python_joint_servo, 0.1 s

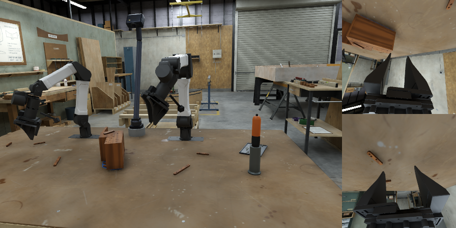R joints -38 -9 126 44 99 24, 264 -473 66, 16 -33 -93, 90 44 0, 75. L joints 5 0 95 56 62 -40, 408 213 186, 38 -51 -77, 80 60 0, 40. Camera 1331 450 419, -96 -17 -21, -17 99 -3
right.servo_j([-0.669, -0.163, 2.195, 0.768, 1.729, 0.424])
right.gripper.move(0.075)
left.servo_j([0.092, -0.002, 1.650, 0.985, 1.082, -0.700])
left.gripper.move(0.040)

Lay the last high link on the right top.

right.servo_j([-0.695, -0.150, 2.190, 0.756, 1.737, 0.424])
left.servo_j([0.080, -0.009, 1.659, 0.990, 1.072, -0.717])
left.gripper.move(0.039)
